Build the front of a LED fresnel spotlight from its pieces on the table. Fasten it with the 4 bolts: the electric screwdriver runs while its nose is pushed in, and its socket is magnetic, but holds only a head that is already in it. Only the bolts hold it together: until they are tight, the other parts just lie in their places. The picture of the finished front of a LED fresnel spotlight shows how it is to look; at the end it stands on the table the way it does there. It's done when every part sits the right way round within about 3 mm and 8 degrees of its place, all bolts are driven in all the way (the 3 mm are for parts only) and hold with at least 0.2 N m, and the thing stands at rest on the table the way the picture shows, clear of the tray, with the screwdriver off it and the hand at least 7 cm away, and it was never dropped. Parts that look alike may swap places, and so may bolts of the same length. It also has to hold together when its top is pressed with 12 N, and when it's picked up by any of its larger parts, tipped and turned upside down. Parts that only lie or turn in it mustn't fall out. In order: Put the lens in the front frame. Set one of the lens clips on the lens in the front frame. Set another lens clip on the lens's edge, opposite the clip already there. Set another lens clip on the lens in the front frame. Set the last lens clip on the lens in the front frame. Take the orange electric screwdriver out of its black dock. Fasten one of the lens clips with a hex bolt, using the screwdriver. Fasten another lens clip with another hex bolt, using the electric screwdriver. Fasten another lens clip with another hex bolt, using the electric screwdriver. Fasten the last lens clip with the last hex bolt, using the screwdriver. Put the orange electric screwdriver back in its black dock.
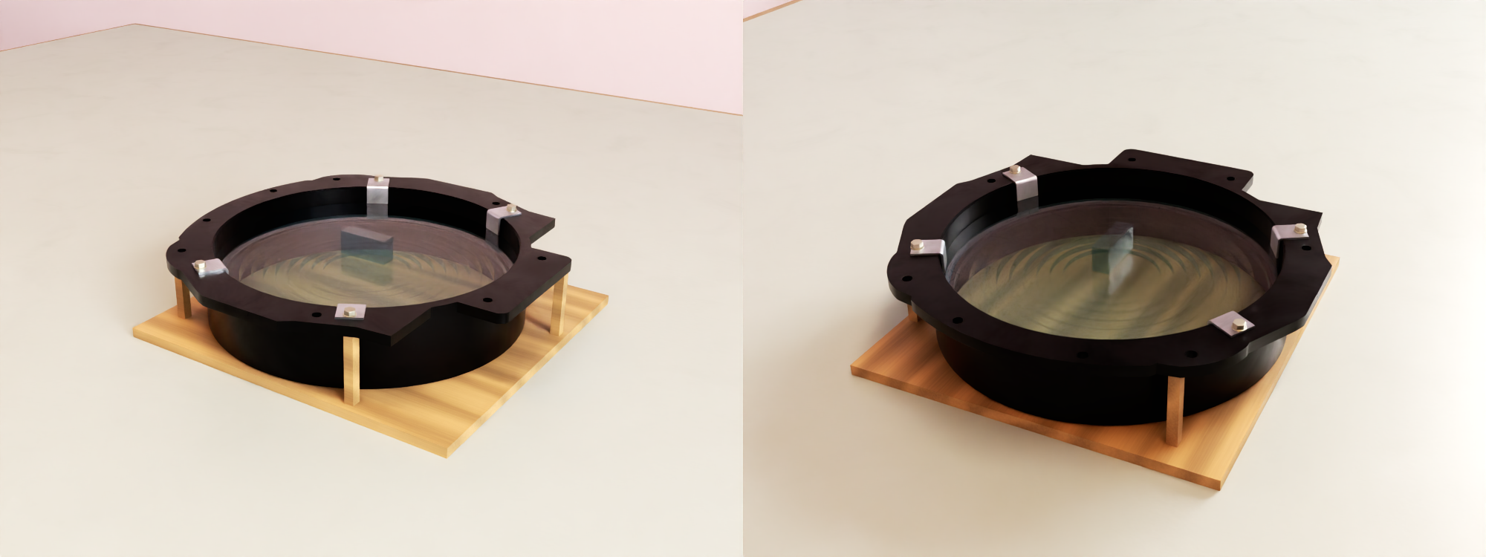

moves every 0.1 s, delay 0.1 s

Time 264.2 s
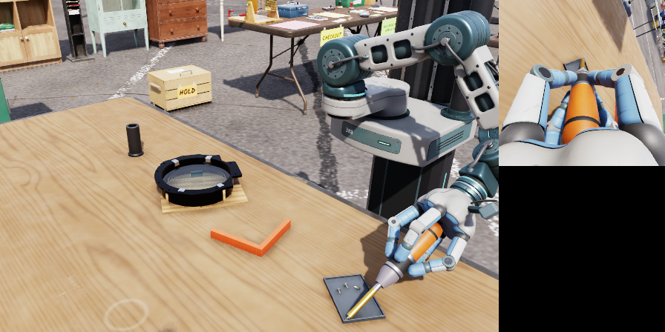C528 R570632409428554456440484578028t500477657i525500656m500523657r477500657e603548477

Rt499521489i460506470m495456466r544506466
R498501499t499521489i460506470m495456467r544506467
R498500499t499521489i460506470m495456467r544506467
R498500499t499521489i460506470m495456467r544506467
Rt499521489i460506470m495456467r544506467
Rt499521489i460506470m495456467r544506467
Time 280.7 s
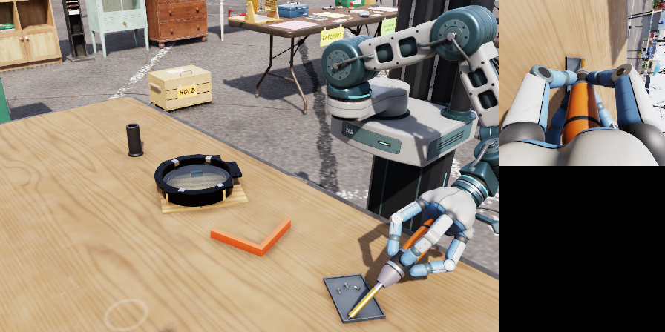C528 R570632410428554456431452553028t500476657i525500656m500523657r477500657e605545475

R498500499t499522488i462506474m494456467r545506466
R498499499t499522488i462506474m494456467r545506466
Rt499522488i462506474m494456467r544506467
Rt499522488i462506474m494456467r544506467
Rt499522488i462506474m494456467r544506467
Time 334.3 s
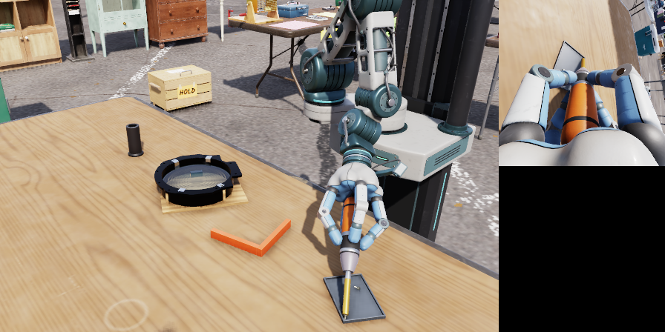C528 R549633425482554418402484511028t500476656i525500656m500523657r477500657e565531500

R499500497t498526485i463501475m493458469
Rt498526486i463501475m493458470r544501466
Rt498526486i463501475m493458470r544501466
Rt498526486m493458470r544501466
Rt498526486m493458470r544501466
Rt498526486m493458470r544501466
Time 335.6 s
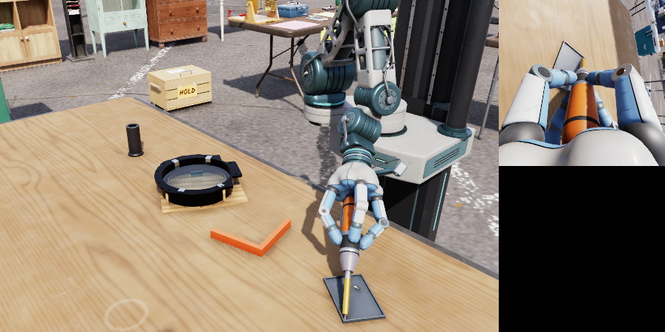C528 R549632425482555418402483510028t500476656i525500656m500523657r477500657e564530502

R500500501503492513500t498526485i463501475m493458469
R499501498t498526486m493458470r544501466
R499501498t498526486m493458470
R500501498t498526485i463501475m493458469r545501465
Rt498526486m493458470
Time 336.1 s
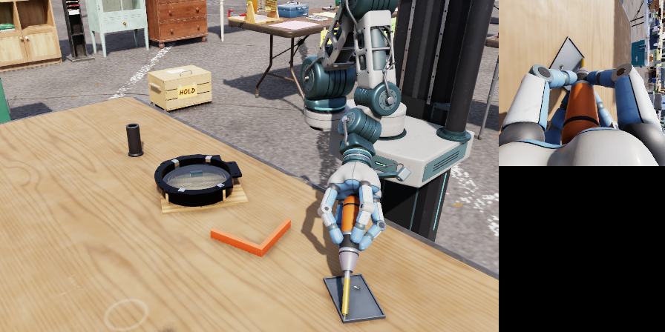C528 R549632425482554418406467499028t500476656i525500656m500523657r477500657e564531502

R499500498t498526486m493458470r544501466
Rt498526485m493458470
R500500498t498526486m493458470
Rt498526486m493458470
Rt498526486m493458470
Rt498526486i463501476m493458470
Rt498526486i463501476m493458470
Rt498526486m493458470
R500498498t498526486m493458470
R500498499t498526486m493458470e497499506
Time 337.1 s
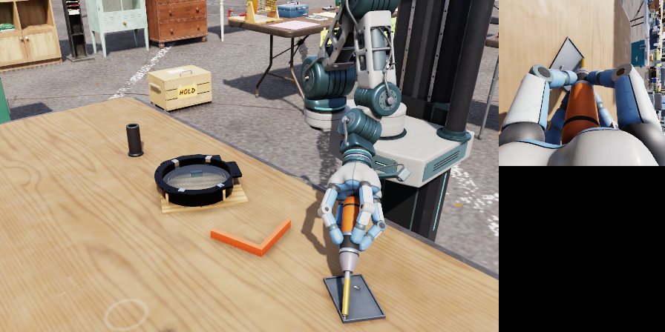C528 R549632425482554418406467499028t500476656i525500656m500523657r477500657e563531502

R501498501t498526485m493458470
R501498502502496506500t498526485m493458470e498501508
R500498502504490515500t498526486m493458470e497501509
R499500501504490515500t498526486m493458470
R499500500t498526485m493458470r545500465e499503503
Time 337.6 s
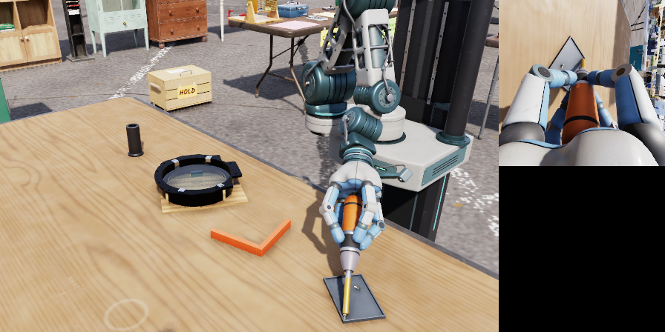C528 R549632425482555419408461494028t500476656i525500656m500523657r477500657e562531505

R500501499500499502500t498526485m493458470
R500502499t498526485m493458470
R500501499t498526486m493458470
R500500498t498526485m493458470r544500466
R499500498t498526485m493458470
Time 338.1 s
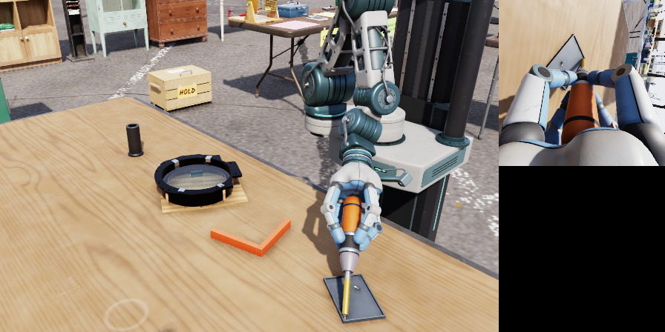C528 R549632425481554418413452488028t500476656i525500656m500523657r477500657e562532505

Rt498526485m493458470
Rt498526485m493458470
Rt498526485m493458470
Rt498526485m493458470
Rt498526485m493458470
R500500499t498526485m493458470
R500498498t498526485m493458470
R500498499t498526485m493458470
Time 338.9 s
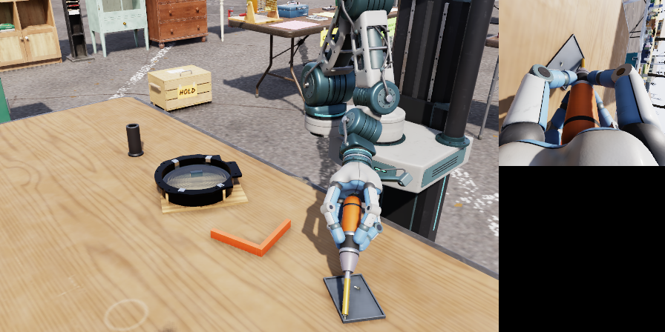C528 R549632425482554418413452487028t500476656i525500656m500523657r477500657e562532505

R500498501t498526485m492458470e497501507
R500499502501497503500t498526485m492458470
R501499503503492512500t498526485m492458470r545500465e497502509
R500498502503489516500t498526485m492458470
R499500500502493510500t498526485m492458470r544500466e499503505
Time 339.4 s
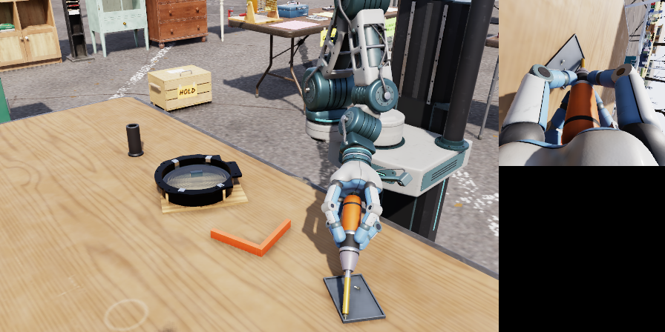C528 R549632425482555418416448484028t500476656i525500656m500523657r477500657e561532508

R499501498501498503500t498526485m492458470
R500502498t498526485m492458470e500504503
R500501498t498526485m492458470r545500465
R500500498t498526485m492458470e499503505
R499499499t498526485m492458470
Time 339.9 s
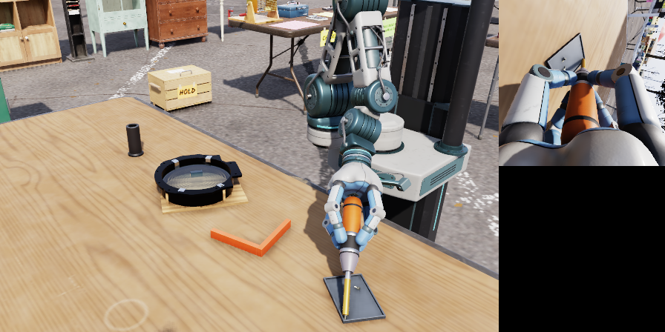C528 R549632424482555418425439476028t500476656i525500656m500523657r477500657e560534509

Rt498526485m492458470r544500466
Rt498526485m492458470
Rt498526485m492458470
Rt498526485m492458470r545500465
Rt498526485m492458470
R500500499t498526485m492458470
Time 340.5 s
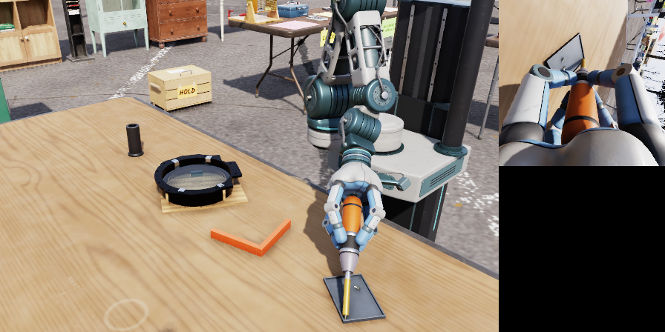C528 R548632424482555418425439475028t500476656i525500656m500523657r477500657e560534510

R500498499t498526485m492458470r544500466
R500497499t498526485m492458470e498501506
R500498501t498526485m492458470r545500465
R501498503500499501500t498526485m492458470
R501498503502494509500t498526485m492458470r544500465e499502507
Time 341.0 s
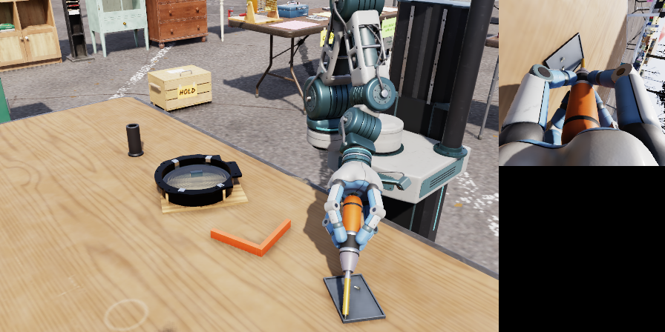C528 R548631424482555418425439475028t500476656i525500656m500523657r477500657e559534512

R500499503504489517500t498526485m492458470r544500466
R500500501503492513500t498526485m492458470e499504506
R500501499t498526485m492458470r545500465
R500502498t498526485m492458470
R499501499t498526485m492458470e499503501
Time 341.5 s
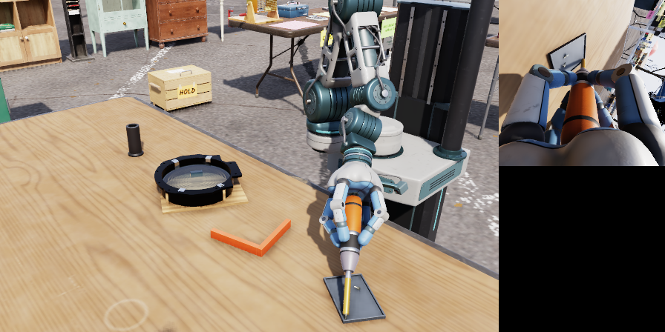C528 R549632425482555418439428466028t500476656i525500656m500523657r477500657e559535514

R499500499t498526485m492458470
Rt498526485m492458470
R500499499t498526485m492458470
Rt498526485m492458470
Rt498526485m492458470r544500465
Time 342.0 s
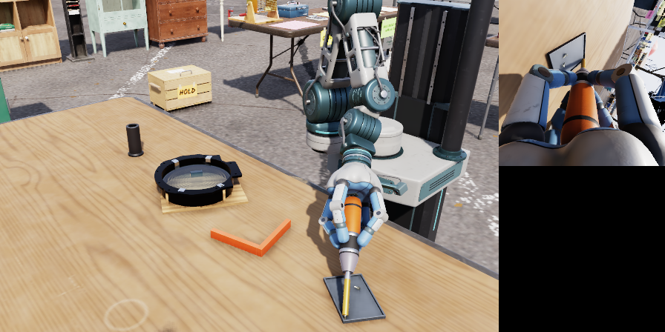C528 R548632424482554418439428466028t500476656i525500656m500523657r477500657e558536514

Rt498526485m492459470
Rt498526485m492459470
Rt498526485m492459470r545500465
R500499499t498527485m492459470
R500497499t498527485m492459470r544500465
R500497501t498527485m492459471r544500466
R501498503500499501500t498527485m492459470e498501506
R501499504501496505500t498527485m492459471r545500465
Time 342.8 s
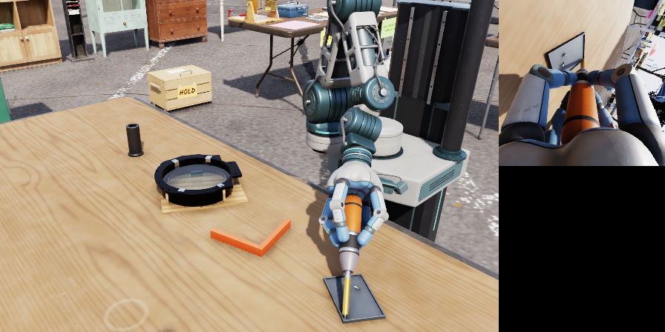C528 R548631424482555418439428466028t500476656i525500656m500523657r477500657e558536515

R501499503502494508500t498527485m492459471e498502506
R501500501502496506500t498527485m492459470
R500501499t498527485m492459470r544500465e500504501
R499501499t498527485m492459471
R499501499500500500500t498527485m492459471r545500465
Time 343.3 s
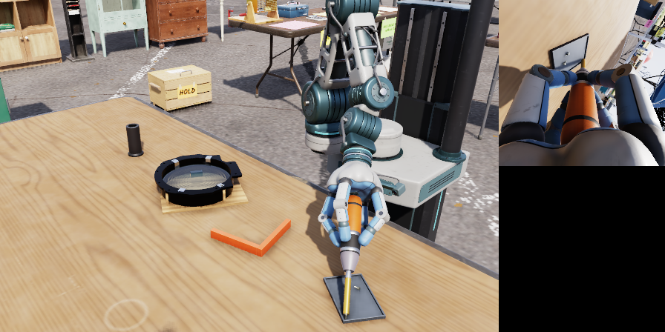C528 R549632425482555418448424461028t500476656i525500656m500523657r477500657e558537517

R500500499t498527485m492459471e500503502
R500499498t498527485i464500476m492459471
Rt498527485m492459471
Rt498527485m492459471
Rt498527485m492459471
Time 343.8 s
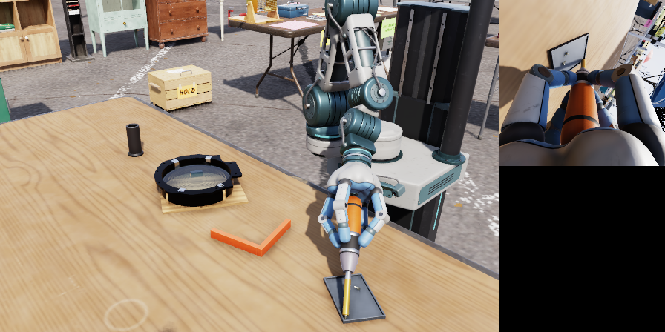C528 R548632424482555418448424461028t500476656i525500656m500523657r477500657e557538517

Rt498527485m492459471r544500465
Rt498527485m492459471
Rt498527485m492459471r545500465
Rt498527485m492459471
R499498499t498527485m492459471
R499498500t498527485m492459471r544500465
R500499502t498527485m492459471
R501499504499503495500t498527485m492459471r545500465e499502506
R501499503497509486500t498527485m492459471e498504508
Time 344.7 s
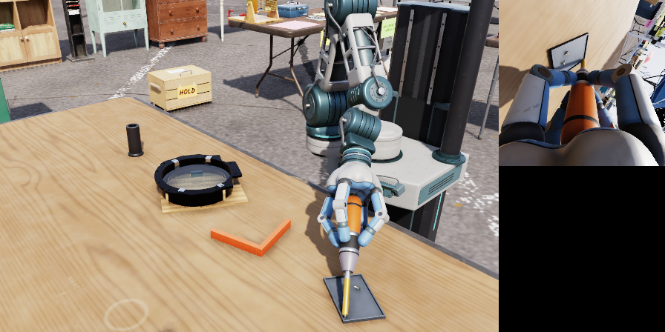C528 R548632424482555418447425461028t500476656i525500656m500523657r477500657e557538518

R501500501496510485500t498527485m492459471
R500501500498506492500t498527485m492459471e500504502
R500501499t498527485m492459471
R499501499t498527485m492459471
R499501499t498527485m492459471e500503501
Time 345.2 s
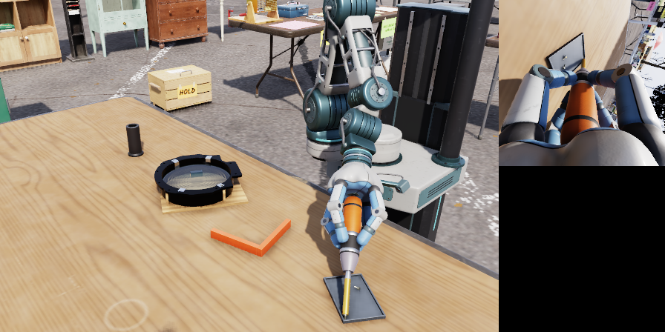C528 R549632424482555418432433470028t500476656i525500656m500523657r477500657e557539520

R500500499t498527485m492459471
R500499499t498527485m492459471
Rt498527485m492459471
Rt498527485m492459471
Rt498527485m492459471
Rt498527485m492459471
Rt498527485m492459471
Rt498527485m492459471
R500498499t498527485m492459471
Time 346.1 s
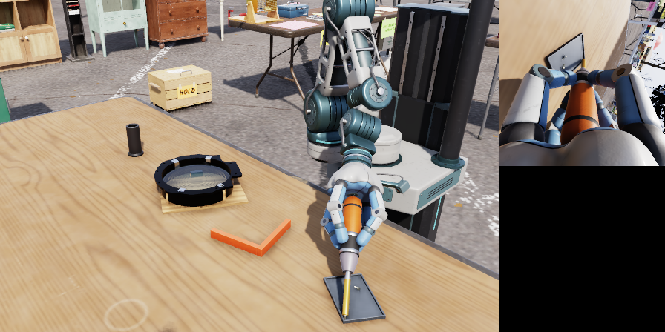C528 R548632424482555418432433470028t500476656i525500656m500523657r477500657e556540520

R500497499t498527485m492459471
R500498501t498527484m492459471
R501499503499502497500t498527484m492459471e498502505
R501499504497507488500t498527485m492459471
R501499503496511483500t498527485m492459471e498504506
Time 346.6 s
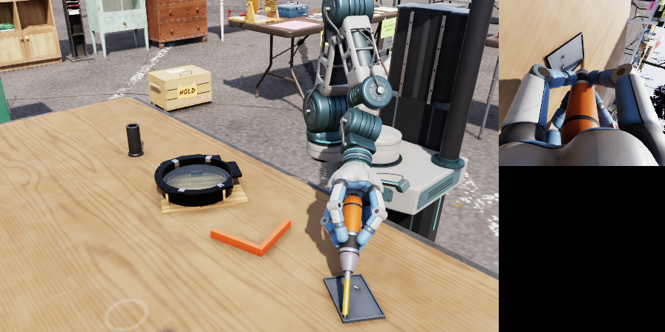C528 R548632424482555418432433470028t500476656i525500656m500523657r477500657e556540521

R500501500497507489500t498527485m492459471
R499502498t498527485m492459471
R499501498t498527485m492459471
R500501498t498527484m492459471r545499464e501503501
Rt498527485i464499477m492459471r545499465
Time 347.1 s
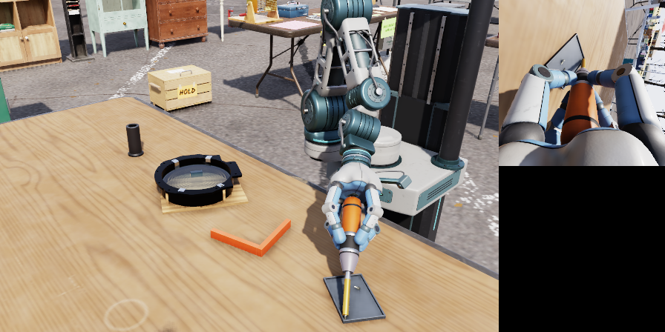C528 R549632424482554418419445481028t500476656i525500656m500523657r477500657e556541522

R500500498t498527485i464499477m492459471
R500499499t498527484m492459471r544499465
Rt498527484m492459471
Rt498527484m492459471
Rt498527485i464499477m492459471r545499465
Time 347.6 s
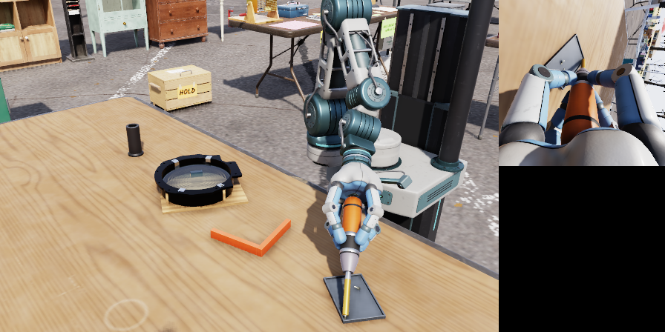C528 R549632424482554418419445481028t500476656i525500656m500523657r477500657e556542523

Rt498527485i464499477m492459471r545499465
Rt498527484m492459471r544499465
R500499499t498527484m492459471r544499465
R500497499t498527484m492459471
R500498500t498527485i464499477m492459471
R500499502500501499500t498527484m492459471
R501499503498506491500t498527485i464499477m492459472r545499465e498503505
R501499503496511484500t498527484m492459471r545499464
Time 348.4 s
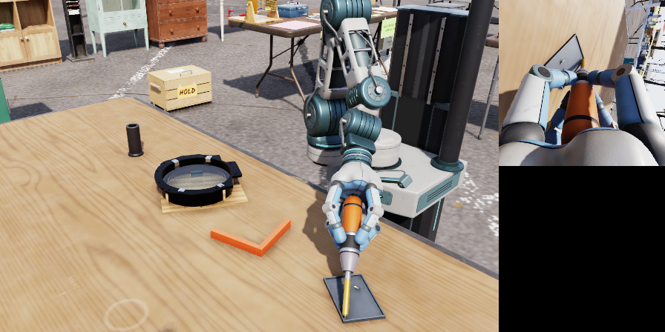C528 R549632424482555418417447483028t500476656i525500656m500523657r477500657e556542523

R500500502497509487500t498527484i464499476m492459471
R501502499t498527484i464499476m492459471r544499465e500503501
R500502498500500499500t498527485i464499477m492459472r545499465
R499502499t498527484m492459471r545499464
R499500499t498527484m492459471r545499464
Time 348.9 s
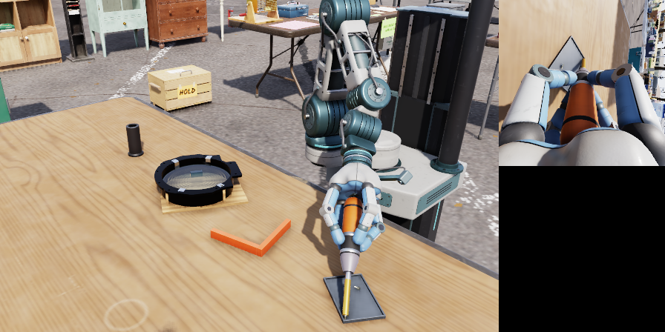C528 R549632424482554418409459493028t500476656i525500656m500523657r477500657e555543524

Rt498527484m492459471r545499464
Rt498527485i464499477m492459472r545499465
Rt498527485i464499477m492459472r545499465
Rt498527485i464499477m492459472r545499465
Rt498527484i464499476m492459471r545499464
Rt498527484i464499476m492459471r545499464
Rt498527485i464499477m492459472r545499465
R500499498t498527485i464499477m492459472r545499465
R500498498t498527485i464499477m492459472r545499465
R500497500t498527484i464499477m492459471r544499465
R500498502t498527484i464499477m492459471r544499465
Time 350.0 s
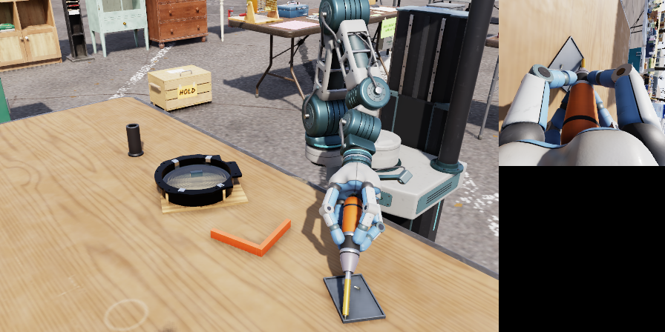C528 R549632424482555418409459493028t500476656i525500656m500523657r477500657e555543524

R501499503499504494500t498527485i464499477m492459472r545499465
R501499503496510485500t498527484i464499476m492459471r545499464e499503505
R501500501496510485500t498527484i464499476m492459471r545499464
R500501499t498527485i464499477m492459472r544499465
R500501498500501498500t498527485i464499477m492459472r544499465e501503499
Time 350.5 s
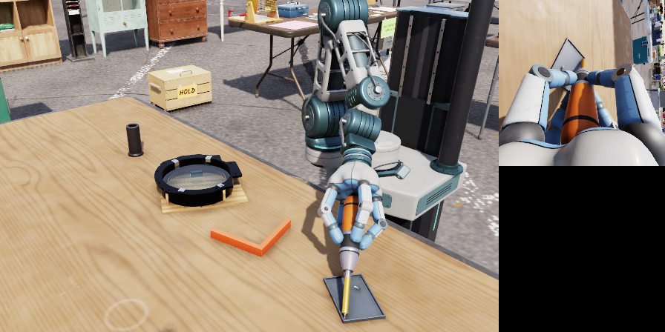C528 R549632425482555418404474504028t500476656i525500656m500523657r477500657e555544526

R500501499t498527484i464499477m492459471r545499464
R500501499t498527484i464499476m492459471r546499463
R500500499t498527485i464499477m492459472r545499464
Rt498527485i464499477m492459472r544499465e501503501
Rt498527484i464499477m492459471r544499465
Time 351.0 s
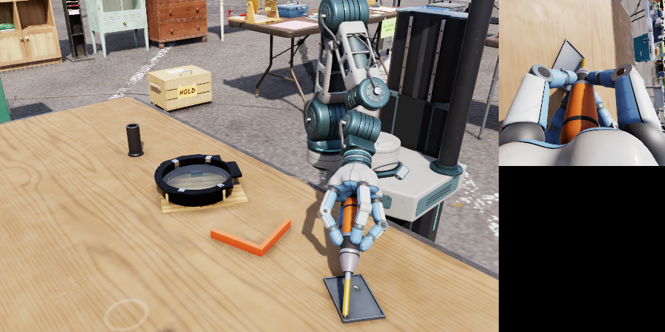C528 R549633424482554418403476505028t500476656i525500656m500523657r477500657e555545525

Rt498527485i464499477m492459472r545499465
Rt498527485i464499477m492459472r545499464
Rt498527485i464499477m492459472r545499465
Rt498527485i464499477m492459472r545499465
R499499499t498527485i464499477m492459472r545499465
R499498498t498527485i464499477m492459472r545499465
R500498499t498527485i464499477m492459472r545499465
